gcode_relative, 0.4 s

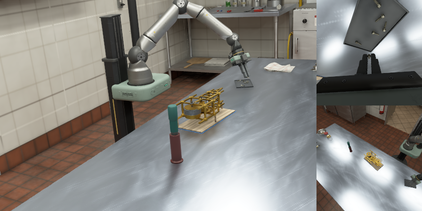R 600 256 824, 43 -23 -87, 50 86 1, 8. Base. Camera 1361 -1894 1443, -51 80 -32, 85 51 -9

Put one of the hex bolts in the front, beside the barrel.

G91 G1 X-0.3 Y-80.6 Z17.2 A5.6 B7.9 C-14.8 S13.6
